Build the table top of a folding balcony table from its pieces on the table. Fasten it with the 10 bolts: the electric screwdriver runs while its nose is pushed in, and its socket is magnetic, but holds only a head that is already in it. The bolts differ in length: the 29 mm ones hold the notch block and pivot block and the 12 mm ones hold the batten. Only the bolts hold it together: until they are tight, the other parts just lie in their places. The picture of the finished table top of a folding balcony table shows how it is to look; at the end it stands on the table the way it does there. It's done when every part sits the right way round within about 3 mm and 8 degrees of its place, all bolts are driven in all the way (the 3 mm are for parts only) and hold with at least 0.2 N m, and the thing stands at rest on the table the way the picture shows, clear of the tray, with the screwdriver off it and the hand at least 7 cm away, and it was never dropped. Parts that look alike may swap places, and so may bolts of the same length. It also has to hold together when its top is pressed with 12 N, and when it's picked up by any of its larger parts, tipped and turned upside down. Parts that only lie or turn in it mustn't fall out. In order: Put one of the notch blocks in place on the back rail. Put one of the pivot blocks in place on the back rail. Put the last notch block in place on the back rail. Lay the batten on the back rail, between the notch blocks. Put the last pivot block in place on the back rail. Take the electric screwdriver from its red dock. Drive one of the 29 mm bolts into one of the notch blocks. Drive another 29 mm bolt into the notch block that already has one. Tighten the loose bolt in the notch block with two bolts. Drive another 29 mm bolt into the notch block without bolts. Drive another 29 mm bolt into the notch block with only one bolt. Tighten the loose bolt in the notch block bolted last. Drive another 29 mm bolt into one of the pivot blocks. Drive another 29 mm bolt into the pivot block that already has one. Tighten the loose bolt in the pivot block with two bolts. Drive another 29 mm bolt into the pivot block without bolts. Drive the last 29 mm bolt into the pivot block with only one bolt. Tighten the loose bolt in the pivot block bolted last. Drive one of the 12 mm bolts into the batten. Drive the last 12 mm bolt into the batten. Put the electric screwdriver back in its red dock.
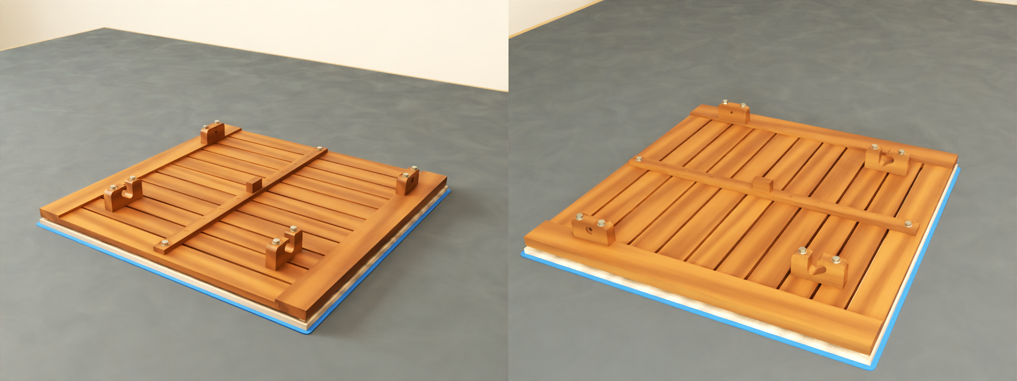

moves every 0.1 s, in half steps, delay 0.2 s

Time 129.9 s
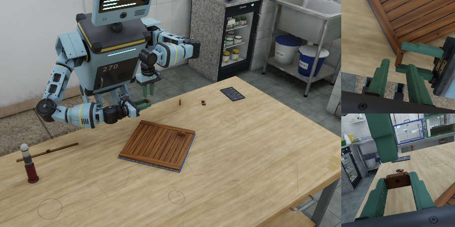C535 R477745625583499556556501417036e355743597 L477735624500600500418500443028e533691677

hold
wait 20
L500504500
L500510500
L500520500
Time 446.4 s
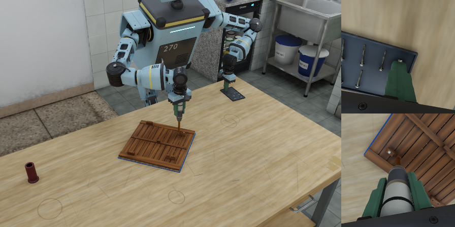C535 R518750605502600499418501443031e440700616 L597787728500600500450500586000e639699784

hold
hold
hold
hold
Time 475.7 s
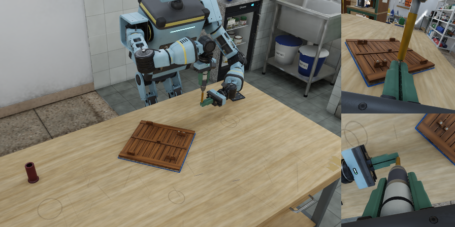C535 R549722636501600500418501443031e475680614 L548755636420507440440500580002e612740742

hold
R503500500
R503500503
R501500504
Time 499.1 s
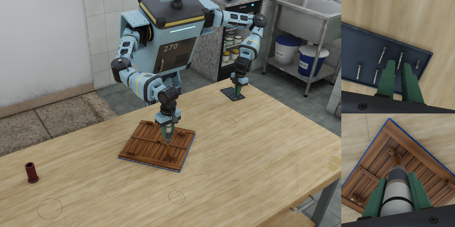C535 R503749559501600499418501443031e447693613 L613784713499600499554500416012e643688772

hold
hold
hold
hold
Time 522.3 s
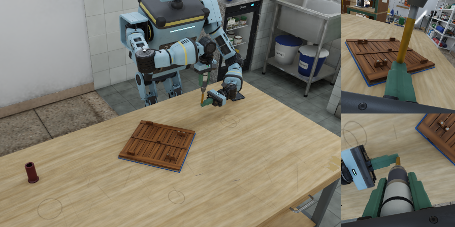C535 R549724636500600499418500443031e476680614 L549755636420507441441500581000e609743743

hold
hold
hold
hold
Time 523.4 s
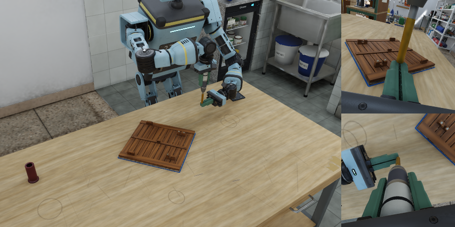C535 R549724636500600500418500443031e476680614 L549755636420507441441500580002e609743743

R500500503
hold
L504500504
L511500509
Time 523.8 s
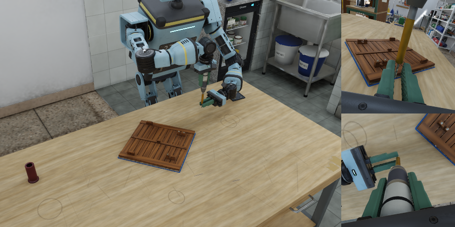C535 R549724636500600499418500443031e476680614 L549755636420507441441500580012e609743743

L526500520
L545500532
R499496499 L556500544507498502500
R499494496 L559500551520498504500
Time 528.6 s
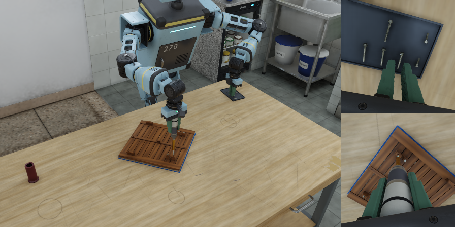C535 R510739557501600499418500443031e454685612 L604783709500600500547500412012e642695767

hold
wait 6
R500502500
R501504499
R501506499
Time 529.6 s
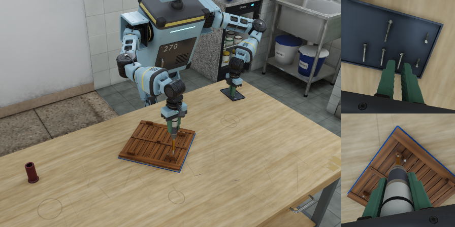C535 R510739557501600499418500443031e454686612 L604783709500600500547500412012e642695767

R501504499
R501504499
R500504500
R499504501
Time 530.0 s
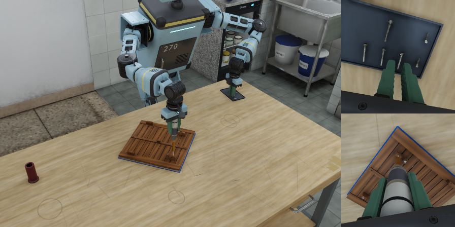C535 R510741556501600499418501443031e455686612 L604783709500600500547500412012e642695767

R497504500
R500504500
R500504500
R501506501
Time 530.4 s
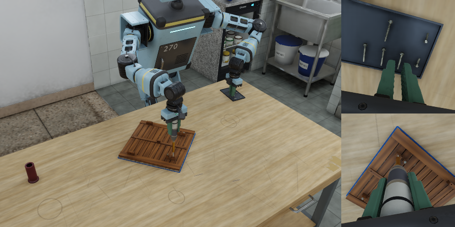C535 R510742556501600499418501443031e455687612 L604783709500600500547500412012e642695767

R500498500
hold
hold
hold
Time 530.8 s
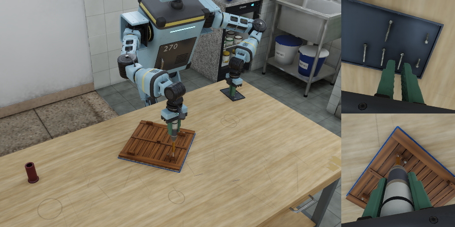C535 R510742556501600499418500443031e455687612 L604783709500600500547500412012e642695767

hold
hold
hold
hold
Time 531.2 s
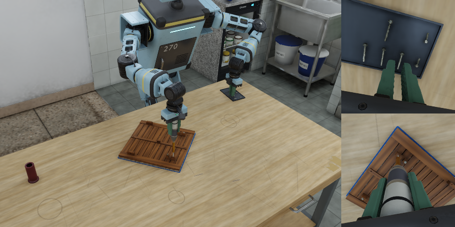C535 R510742556501600499418500443031e455687612 L604783709500600500547500412012e642695767

hold
hold
R500496500
R501496501
R500496503
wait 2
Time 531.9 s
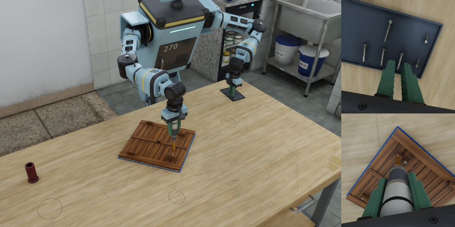C535 R510742557501600499418500443031e455687612 L604783709500600500547500412012e642695767

R501500501
R501502501
R500506500
R499508499
R500498500
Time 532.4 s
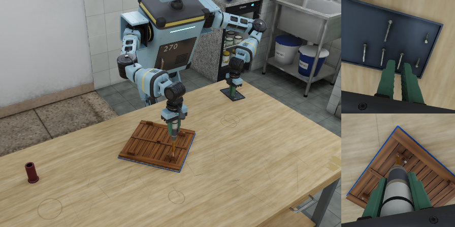C535 R510742557501600499418500443031e455687612 L604783709500600500547500412012e642695767

hold
hold
hold
hold
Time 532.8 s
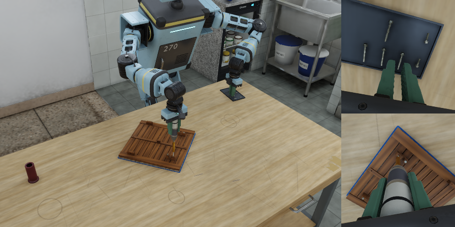C535 R510742557501600499418500443031e455687612 L604783709500600500547500412012e642695767

hold
hold
hold
hold
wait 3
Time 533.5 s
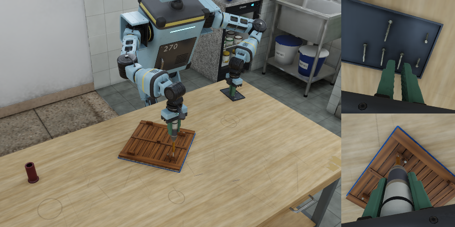C535 R510742557501600499418500443031e455687612 L604783709500600500547500412012e642695767

R500496500
R499496499
R499498499
R500502500
R500504500
R500504500
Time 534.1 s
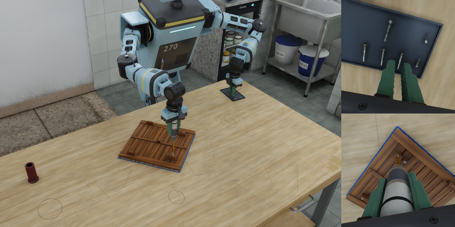C535 R510742556501600499418501443031e455687612 L604783709500600500547500412012e642695767

R500504500
R500508500
R501510499
R503510500
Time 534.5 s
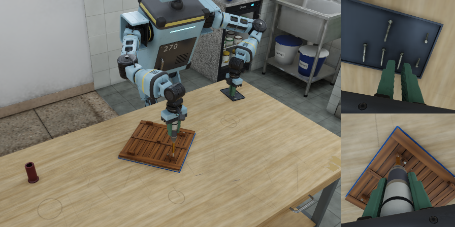C535 R510744556501600499418500443031e455687612 L604783709500600500547500412012e642695767

R501508501
R500508500
R500508500
R499506501
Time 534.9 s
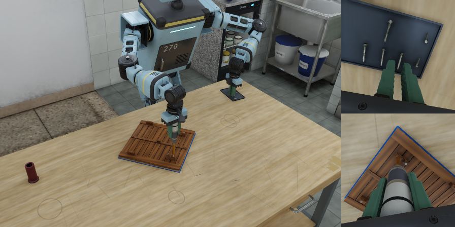C535 R510746556501600499418500443031e455689612 L604783709500600500547500412012e642695767

R499504501
R500502500
R500502500
R500504500
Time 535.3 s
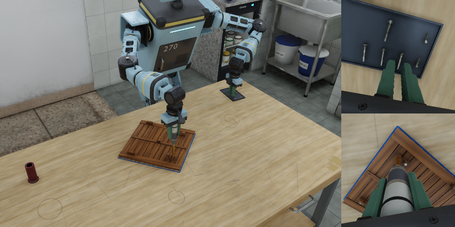C535 R510747556501600499418501443031e455689612 L604783709500600500547500412012e642695767

R500498500
hold
hold
hold
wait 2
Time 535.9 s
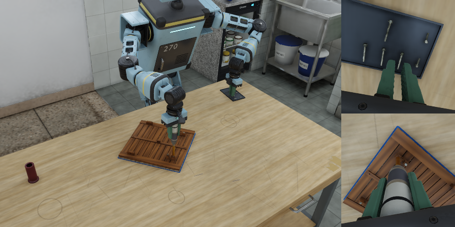C535 R510747556501600499418500443031e455689612 L604783709500600500547500412012e642695767

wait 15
R500500500
hold
R501502501
hold
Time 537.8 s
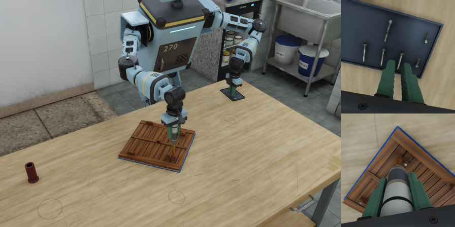C535 R510747556501600499418500443031e455689612 L604783709500600500547500412012e642695767

R500502503
hold
R497500500
R497500500
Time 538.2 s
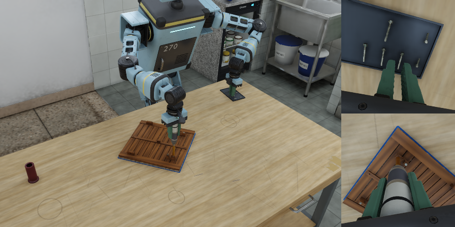C535 R510747557501600499418500443031e455689612 L604783709500600500547500412012e642695767

R496500498
R497500497
R500498497
R503498497
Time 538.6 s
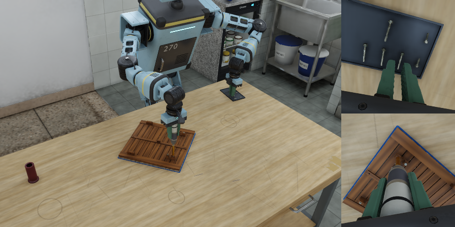C535 R510748556502600499418501443031e455689612 L604783709500600500547500412012e642695767

R504498499
R503500500
R503500503
hold
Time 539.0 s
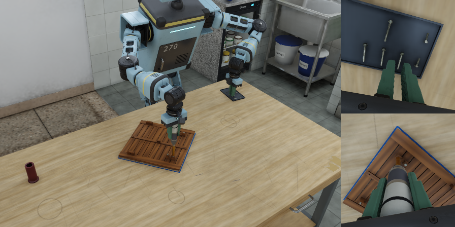C535 R510747556501600499418500443031e456689612 L604783709500600500547500412012e642695767

R500500503
R497500503
R496500501
hold
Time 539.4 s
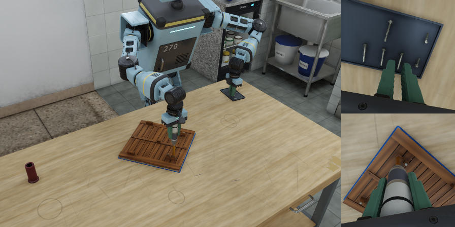C535 R510748557501600499418500443031e455689612 L604783709500600500547500412012e642695767

R497500497
hold
R501500499
R503500500
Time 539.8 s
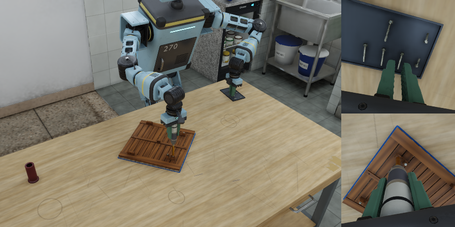C535 R510748556502600499418501443031e455689612 L604783709500600500547500412012e642695767

hold
hold
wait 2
Re503514503
hold
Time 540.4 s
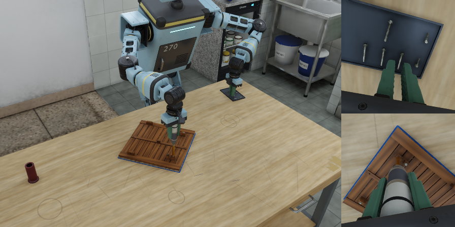C535 R510748557501600499418501443031e455689612 L604783709500600500547500412012e642695767

hold
R500502500
R501504499
R499508499
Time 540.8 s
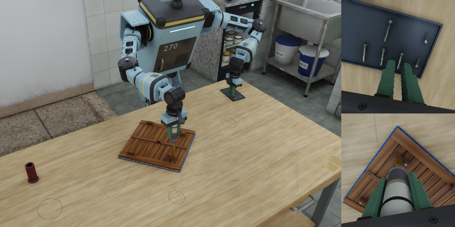C535 R510748556501600499418501443031e455691613 L604783709500600500547500412012e642695767

R499514499
R499514501
hold
hold
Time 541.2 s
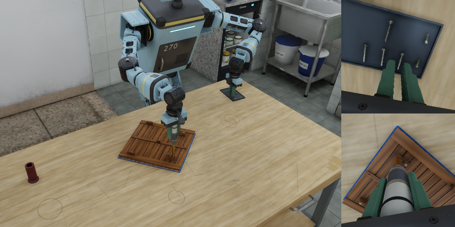C535 R510748556502600499418501443031e456691613 L604783709500600500547500412012e642695767

hold
hold
R497510500
hold
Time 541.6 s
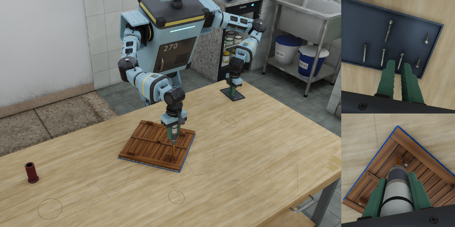C535 R510748557501600499418501443031e455692613 L604783709500600500547500412012e642695767

hold
hold
R499510499
hold
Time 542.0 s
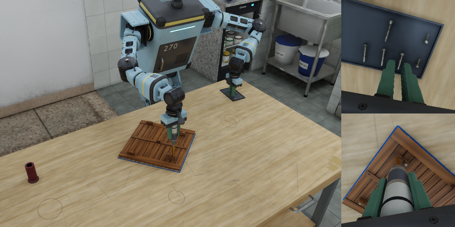C535 R510749557502600499418501443031e455692613 L604783709500600500547500412012e642695767

hold
R500508500
hold
hold
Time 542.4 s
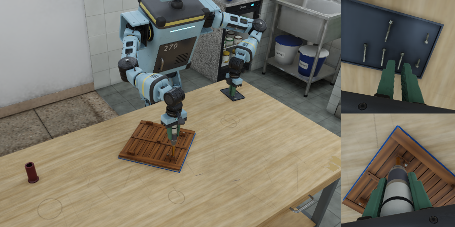C535 R510749557502600499418501443031e455692613 L604783709500600500547500412012e642695767

R499508499
hold
hold
hold
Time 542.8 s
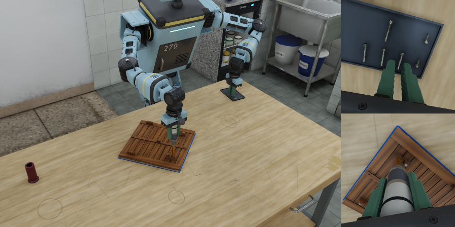C535 R510749557502600499418501443031e456692613 L604783709500600500547500412012e642695767

R500512500
hold
R499512501
hold
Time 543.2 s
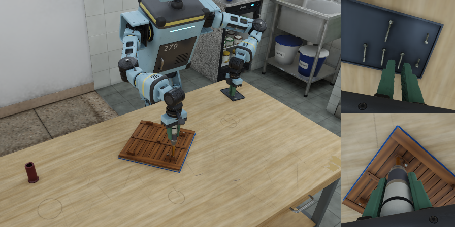C535 R510749557502600499418501443031e456692613 L604783709500600500547500412012e642695767

R499512501
hold
hold
hold
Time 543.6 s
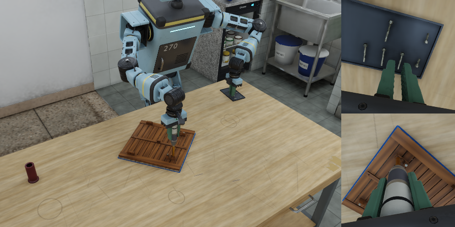C535 R510749557502600499418500443031e455692613 L604783709500600500547500412012e642695767

hold
hold
hold
hold
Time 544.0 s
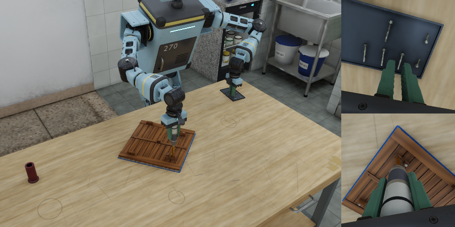C535 R510749557501600499418500443031e455692613 L604783709500600500547500412012e642695767

R499512501
hold
hold
hold
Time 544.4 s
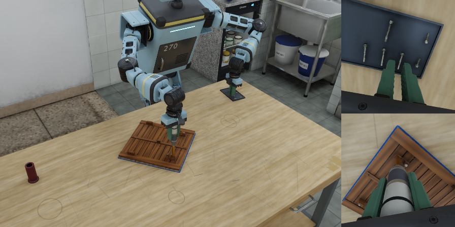C535 R510750557501600498418500443031e455692613 L604783709500600500547500412012e642695767

hold
hold
hold
hold
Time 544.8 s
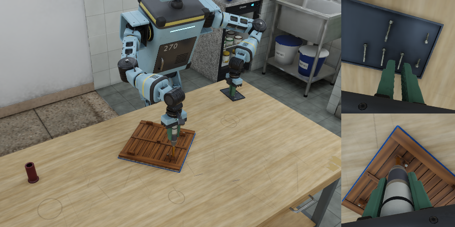C535 R510750557502600498418500443031e455692613 L604783709500600500547500412012e642695767

hold
hold
hold
hold
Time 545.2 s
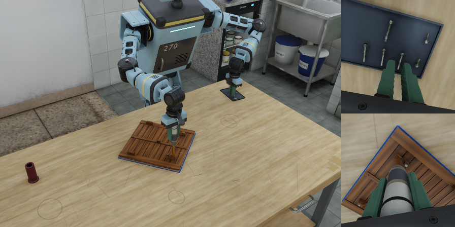C535 R510750557502600498418500443031e455692613 L604783709500600500547500412012e642695767

hold
hold
hold
hold
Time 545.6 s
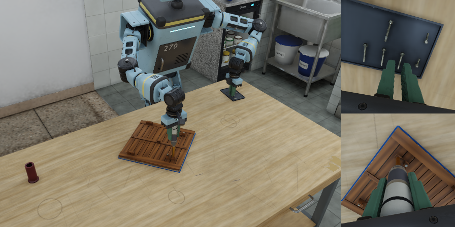C535 R510750557502600498418500443031e455692613 L604783709500600500547500412012e642695767

hold
hold
hold
hold
